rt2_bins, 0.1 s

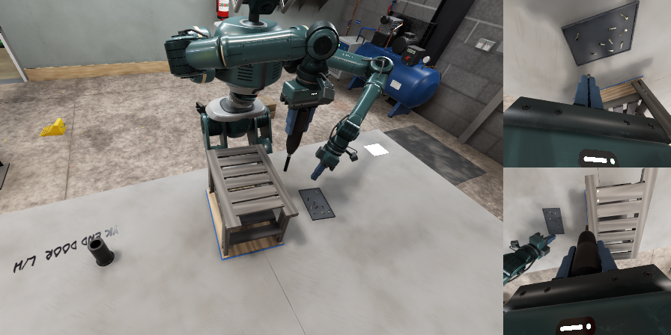R 504 -80 395, 0 -1 -100, 0 -100 1, 37. L 457 111 104, 1 -35 -94, 77 -60 24, 2. Base. Camera 914 -435 735, -63 36 -69, 41 90 10

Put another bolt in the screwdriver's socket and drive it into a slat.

0 115 139 130 128 128 128 254 124 126 134 117 113 101 255 128 128 128
